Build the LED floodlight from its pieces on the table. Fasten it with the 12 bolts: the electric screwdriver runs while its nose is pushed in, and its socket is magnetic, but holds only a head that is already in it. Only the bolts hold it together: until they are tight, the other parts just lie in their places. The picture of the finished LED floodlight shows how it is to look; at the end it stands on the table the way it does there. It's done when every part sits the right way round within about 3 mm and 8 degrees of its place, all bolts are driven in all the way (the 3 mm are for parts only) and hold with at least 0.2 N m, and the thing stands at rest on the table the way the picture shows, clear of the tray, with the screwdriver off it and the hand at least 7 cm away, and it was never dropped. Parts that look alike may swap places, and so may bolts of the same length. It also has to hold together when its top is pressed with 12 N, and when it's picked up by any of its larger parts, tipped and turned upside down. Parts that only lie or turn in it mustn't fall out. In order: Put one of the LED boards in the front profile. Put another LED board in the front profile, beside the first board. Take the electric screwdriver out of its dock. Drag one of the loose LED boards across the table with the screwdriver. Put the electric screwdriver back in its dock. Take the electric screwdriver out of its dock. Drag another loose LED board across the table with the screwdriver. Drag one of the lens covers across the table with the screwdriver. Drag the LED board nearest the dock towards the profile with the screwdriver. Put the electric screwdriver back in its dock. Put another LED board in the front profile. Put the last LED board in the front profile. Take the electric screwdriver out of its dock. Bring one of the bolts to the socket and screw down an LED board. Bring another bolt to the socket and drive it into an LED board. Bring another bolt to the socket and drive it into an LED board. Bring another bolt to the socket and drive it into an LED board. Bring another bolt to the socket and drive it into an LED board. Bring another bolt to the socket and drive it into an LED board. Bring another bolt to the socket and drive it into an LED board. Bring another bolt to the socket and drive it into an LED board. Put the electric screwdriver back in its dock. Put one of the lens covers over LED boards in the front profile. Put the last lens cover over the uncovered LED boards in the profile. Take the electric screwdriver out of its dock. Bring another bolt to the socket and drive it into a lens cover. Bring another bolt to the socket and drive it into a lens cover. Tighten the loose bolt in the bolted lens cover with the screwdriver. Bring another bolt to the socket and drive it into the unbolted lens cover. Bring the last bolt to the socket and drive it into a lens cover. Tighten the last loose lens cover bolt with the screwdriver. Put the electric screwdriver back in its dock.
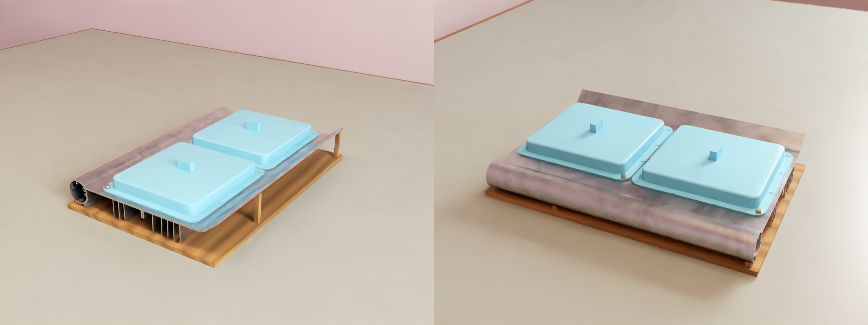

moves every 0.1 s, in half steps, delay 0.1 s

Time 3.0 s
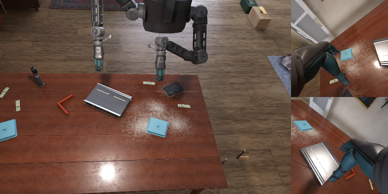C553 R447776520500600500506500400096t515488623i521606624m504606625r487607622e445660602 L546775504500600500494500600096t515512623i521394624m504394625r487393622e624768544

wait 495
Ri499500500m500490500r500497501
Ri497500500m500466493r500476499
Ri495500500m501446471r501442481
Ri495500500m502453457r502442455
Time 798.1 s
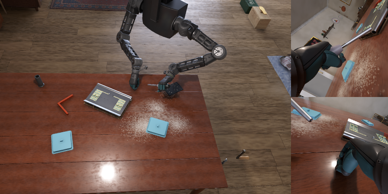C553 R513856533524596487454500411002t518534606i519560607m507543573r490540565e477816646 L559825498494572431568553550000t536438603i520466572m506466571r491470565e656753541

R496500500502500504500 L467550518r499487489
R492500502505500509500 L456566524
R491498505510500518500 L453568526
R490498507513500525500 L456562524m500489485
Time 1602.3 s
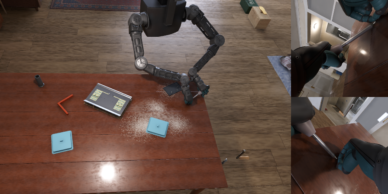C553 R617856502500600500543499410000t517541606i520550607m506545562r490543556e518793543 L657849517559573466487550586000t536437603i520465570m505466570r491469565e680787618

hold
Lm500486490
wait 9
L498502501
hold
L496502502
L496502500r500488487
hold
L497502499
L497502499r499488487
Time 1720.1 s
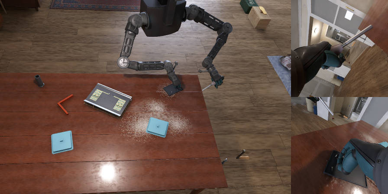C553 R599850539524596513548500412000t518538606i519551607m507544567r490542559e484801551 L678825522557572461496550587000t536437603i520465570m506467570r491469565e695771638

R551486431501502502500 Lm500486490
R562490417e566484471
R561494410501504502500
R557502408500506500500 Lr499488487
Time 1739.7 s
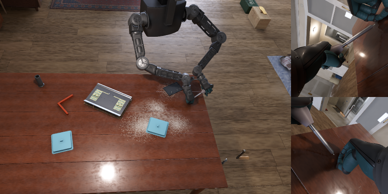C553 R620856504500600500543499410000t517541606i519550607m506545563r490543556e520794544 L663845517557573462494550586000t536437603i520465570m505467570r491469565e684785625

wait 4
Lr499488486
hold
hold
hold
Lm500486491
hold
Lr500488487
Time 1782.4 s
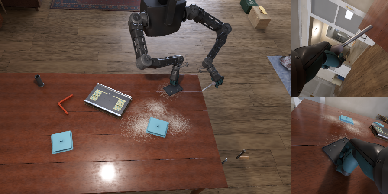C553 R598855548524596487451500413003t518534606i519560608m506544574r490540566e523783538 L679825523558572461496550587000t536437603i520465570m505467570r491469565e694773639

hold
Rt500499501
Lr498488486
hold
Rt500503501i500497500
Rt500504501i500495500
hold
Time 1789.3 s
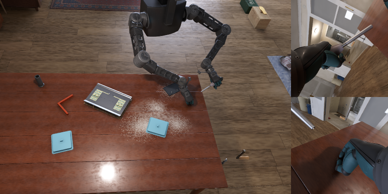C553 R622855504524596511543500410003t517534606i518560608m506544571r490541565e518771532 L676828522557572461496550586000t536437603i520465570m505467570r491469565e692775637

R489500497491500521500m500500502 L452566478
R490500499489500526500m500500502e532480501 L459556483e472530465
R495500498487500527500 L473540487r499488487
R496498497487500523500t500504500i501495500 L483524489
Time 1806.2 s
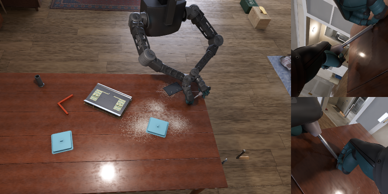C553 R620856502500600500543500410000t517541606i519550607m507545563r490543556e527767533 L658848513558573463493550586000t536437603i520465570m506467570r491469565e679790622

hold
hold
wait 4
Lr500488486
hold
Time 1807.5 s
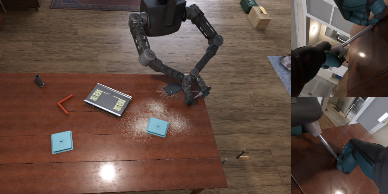C553 R620856502500600500543500410000t517541606i519550607m507545563r490543556e527767533 L658848513558573463493550586000t536437603i520465570m506467570r491469565e679790622

hold
hold
hold
hold
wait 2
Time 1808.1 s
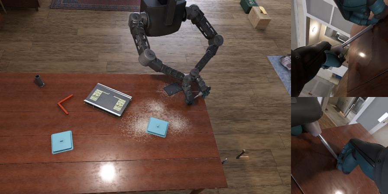C553 R620856502500600500543500410000t517541606i519550607m507545563r490543556e527767533 L658848513558572463493550586000t536437603i520465570m506467570r491469565e679790622

hold
hold
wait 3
Lr498488486
hold
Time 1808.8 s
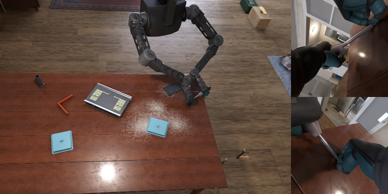C553 R620856502500600500543500410000t517541606i519550607m507545563r490543556e527767533 L658848513558573463493550586000t536437603i520465570m506467570r491469565e679790622

hold
hold
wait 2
Lr499488486
Lm499486491
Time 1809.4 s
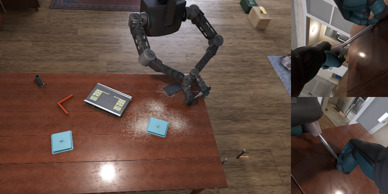C553 R620856502500600500543500410000t517541606i519550607m507545563r490543556e527767533 L658848513558572463493550586000t536437603i520465570m506467570r491469565e679790622

hold
hold
Li501491486
hold
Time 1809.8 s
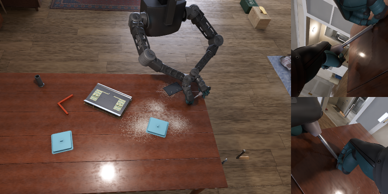C553 R620856502500600500543500410000t517541606i519550607m507545563r490543556e527767533 L658848513558572463493550586000t536437603i520465570m505467570r491469565e679790622

Lr500488486
hold
hold
hold
Lm500486491
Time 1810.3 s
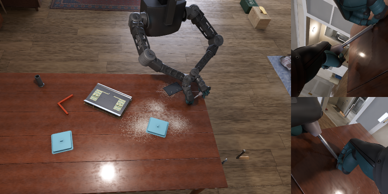C553 R620856502500600500543500410000t517541606i519550607m507545563r490543556e527767533 L658848513558573463493550586000t536437603i520465570m505467570r491469565e679790622

hold
Li501491487
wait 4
L505496502r499488485
L509494504
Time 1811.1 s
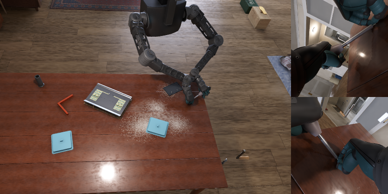C553 R620856502500600500543500410000t517541606i519550607m507545563r490543556e527767533 L658848513558573463493550586000t536437603i520465570m505467570r491469565e679790622

R500504500t503519487i504483487 L513492507
L514490509m500486491
L519486510e516484509
Rr500500501 L519484510
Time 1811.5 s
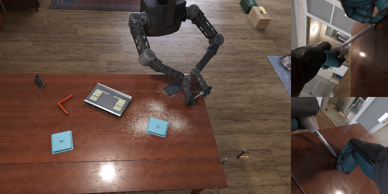C553 R620856502500600500543500410000t517541606i520550607m507545563r490543556e527767533 L661846515558572463493550586000t536437603i520465570m505467570r491469564e681788624

L513490507
Lr499488486
L500498500
hold
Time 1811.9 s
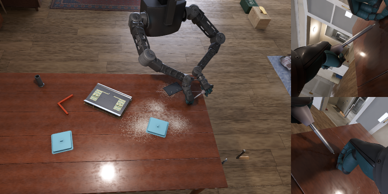C553 R620856502500600500543500410000t517541606i520550607m507545563r490543556e527767533 L663845516558572463493550586000t536437603i520465570m506467570r491469564e683787625

hold
Lr498488486
hold
hold
hold
hold
hold
hold
Lr499488487
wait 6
Lr500488486
hold
hold
hold
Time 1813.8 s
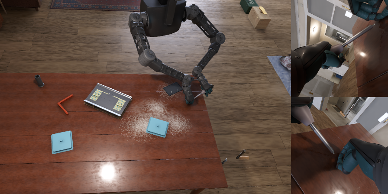C553 R620856502500600500543500410000t517541606i520550607m507545563r490543556e527767533 L663845516558572463493550586000t536437603i520465570m506467570r491469565e683787625

hold
hold
hold
Lr499488487
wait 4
R500502500
R497488499 L506492503i502491487
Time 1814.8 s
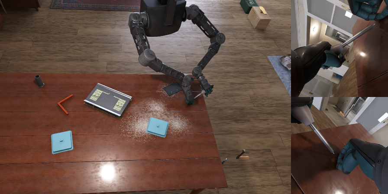C553 R620856502500600500543500410000t517541606i520550607m507545563r490543556e527767533 L663845516558572463493550586000t536437603i520465570m506467570r491469565e683787625

R493470499i504484487r500500499e491476491 L513484507
R482446492500500496500t503516490i503486490 L519464506501502497500r498488487
R465432482501500488500t503517488i503485488 L522444504502504492500i501491487
R445432473500500484500t503514491i503488491m500499502r500499502 L525424505503504489500
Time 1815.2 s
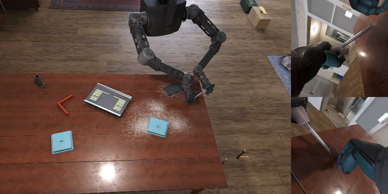C553 R618850502501600500543499410000t517541606i519550607m507545563r490543556e523763531 L666841517559572463494550586000t536437603i520465570m506467570r491469565e685785627

R429440466499502482500t501507496i501496497m500498506r500499505e398466480 L523412505502506487500
R419462460495504482500t500497500i499507500m500500506r500500507 L507418483506508481500e518462495
R414484455490506485500t500498500i499505500m500500508r500499506 L484432454508512473500
R412496450487506489500t500494501i498507501r500499505 L465442430508514468500r499488486
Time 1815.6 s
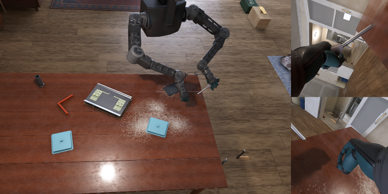C553 R602837494515599497541491409000t517540606i519554607m507544569r490542562e498756527 L669822515566564461506547588000t536437603i520465570m506467570r491469565e689776627

R411502448485506492500m500499504r500498503 L456456424510514467500
R410500456481506494500t500496500i499504500r500499502e422506515 L453458421509514466500e468486424
R409500458480506497500i500502500 L450462420507516467500
R410498460481504499500 L445464420507516467500
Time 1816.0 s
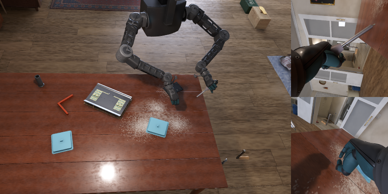C553 R582837484520597483536477410002t517535606i518559608m507543574r490540566e480758531 L660812498576549457527537589000t536437603i520465570m506467570r491469565e682774611

R411494462480504502500e434500525 L444466421509516466500
R413484465477504503500 L442468422510516467500
R418474470478504505500 L440470423508516468500
R431476478482504505500e451488522 L437476425508516468500r499488486e441478437
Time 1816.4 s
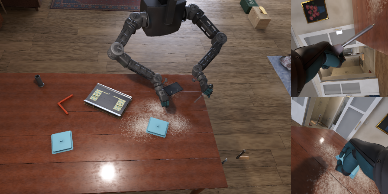C553 R563834475518593468534464413003t517534606i518560608m507543574r490540566e466758536 L649804481581531451545522587000t536437603i520465570m506467570r491469565e671770596

R450482484488502502500 L437476425508516468500
R475490491492500502500 L438474424508514468500
R491496496 L440478428508514468500
L448484442507512476500
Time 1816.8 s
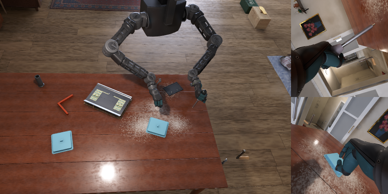C553 R554831472515591460534458416003t517534606i518560608m507543574r490540566e462756539 L637799466581516444556506583000t536437603i520465570m506467570r491469565e659767586

L464490458505510484500
L481496478504506491500r500488487
L494498494
hold
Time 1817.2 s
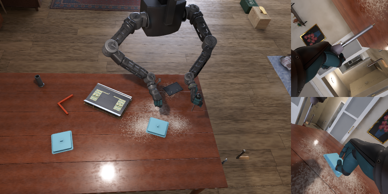C553 R554831472515590460534457416003t517534606i518560608m507543574r490540566e461756539 L628796457579506439561495579000t536437603i520465570m506467570r491469565e649765580

hold
hold
hold
Lr499488486
B500500497
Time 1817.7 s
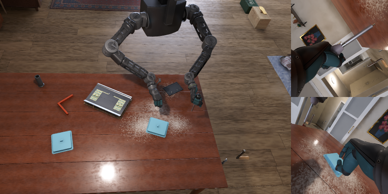C553 R554831472515590460534457416003t517534606i518560608m507543574r490540566e461756539 L628796457579506439561494579000t536437603i520465570m506467570r491469565e649765580

B500500491
B500500482
B500500473
B500500463
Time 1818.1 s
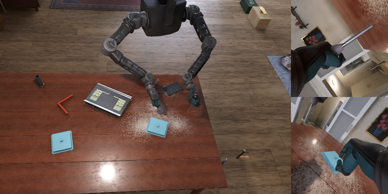C553 R546831472513590460530457415003t517534606i518560608m507543574r490540566e457756544 L619796454576506435565494576000t536437603i520465570m506467570r491469565e646765576

Lr498488487 B500500455
B500500448
B500500441
B500500434
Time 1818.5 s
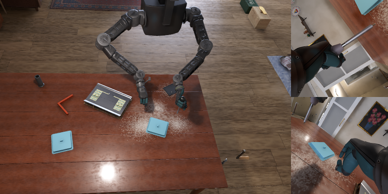C553 R520831476507590458516457411003t517534606i518560608m507543574r490540566e443756560 L590796446565506424576494565000t536437603i520465570m506467570r491469565e635765563

Li501491486 B500500429
B500500425
B500500422
L500500500501502502500 B500500419
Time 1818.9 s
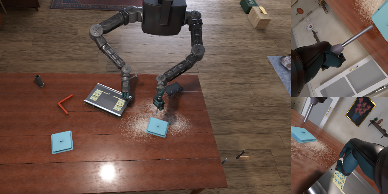C553 R485831488497590457496457410003t517534606i518560608m507543574r490540566e428756588 L546796444547506412588494547000t536437603i520465570m506467570r491469565e616765548

B500500418
Lr499488486 B500500418
L500498500 B500500419
Le499492498 B500500420
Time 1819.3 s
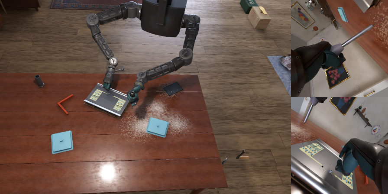C553 R450831511487590459474457413003t517534606i518560608m507543574r490540566e419756621 L498796453523506403597495523000t536437603i520465570m506467570r491469565e592765536

B500500423
B500500427
Lr500488487 B500500433
B500500438
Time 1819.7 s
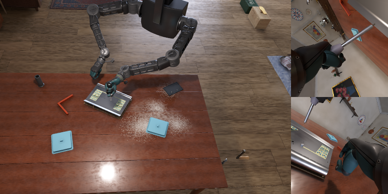C553 R424831538478590463456457421003t517534606i518560608m507543574r490540566e418756651 L459796470501506400600495501000t536437603i520465570m506467570r491469565e568764531

B500500445
B500500452
B500500460
B500500468
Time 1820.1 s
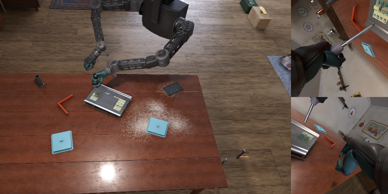C553 R410831558473590467445457428003t517534606i518560608m507543574r490540566e422756672 L434796487487506401599495486000t536437603i520465570m506467570r491469565e552764531

B500500478
B500500487
Lm499485492r499488486
hold
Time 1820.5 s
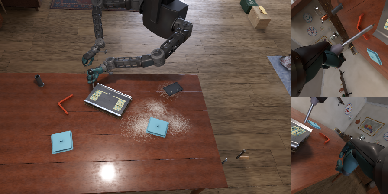C553 R407831565472590468441457431003t517534606i518560608m507543574r490540566e423756678 L428796493482506402598495482000t536437603i520465570m506467570r491469565e547764531

hold
hold
hold
hold
hold
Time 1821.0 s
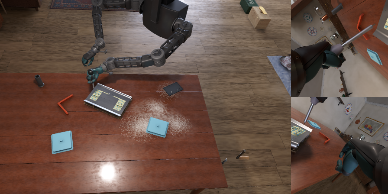C553 R407831565472591468441457431003t517534606i518560608m507543574r490540566e423756678 L428796492482506402598495482000t536437603i520465570m505467570r491469565e547764531

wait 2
Lm500486491
hold
Lr498488486
hold
L502508499
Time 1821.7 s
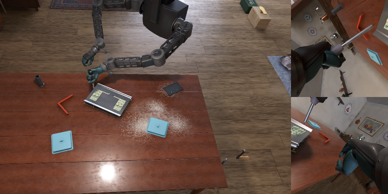C553 R407831565472590468441457431003t517534606i518560608m507543574r490540566e423756678 L428796492482506402598495482000t536437603i520465570m505467570r491469565e547764531

L505520497i501491487
L507534496500498500500
L504542495
L502544499r499488486
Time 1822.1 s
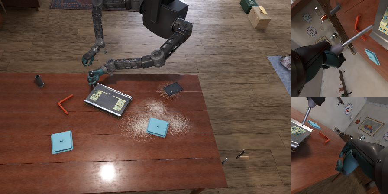C553 R407831565472591468441457431003t517534606i518560608m507543574r490540566e423756678 L429803492483505402598495482000t536437603i520465570m505467570r491469565e547768533

L500536500502500499500
L500524500
hold
hold
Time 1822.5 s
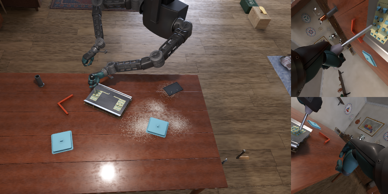C553 R407831565472590468441457431003t517534606i518560608m507543574r490540566e423756678 L429808492483506402598494482000t536437603i520465570m505467570r491469565e546771535

Lr500488486
Lm500485492
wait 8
Lr499488486
hold
hold
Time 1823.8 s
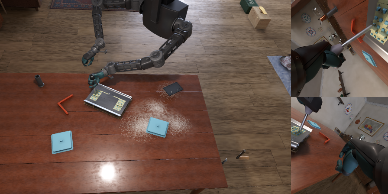C553 R407831565472590468441457431003t517534606i518560608m507543574r490540566e423756678 L429808492483506402598494482000t536437603i520465570m506467570r491469565e546770535

hold
Lm500486491
hold
hold
hold
Lr498488487
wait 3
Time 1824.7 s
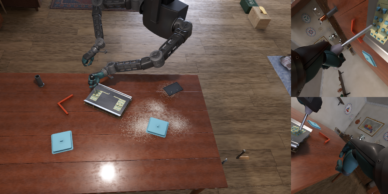C553 R407831565472590468441457431003t517534606i518560608m507543574r490540566e423756678 L429808492483506402598494482000t536437603i520465570m506467570r491469565e546770535

hold
hold
hold
Lr499488486
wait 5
Lr500488487
hold
Lm499485492
hold
hold
L500502500
L501506502r499488486
L501508502
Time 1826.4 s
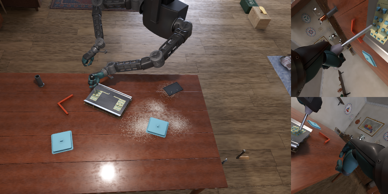C553 R407831565472590468441457431003t517534606i518560608m507543574r490540566e423756678 L429809492483506402598494482000t536437603i520465570m505467570r491469565e546771535

L500506500
hold
L497500499m500486491
L498500501
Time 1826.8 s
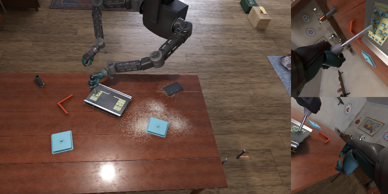C553 R407831565472590468441457431003t517534606i518560608m507543574r490540566e423756678 L429810492483506402598494482000t536437603i520465570m505467570r491469565e546771535

L498502501
L500502500
L500502500
hold
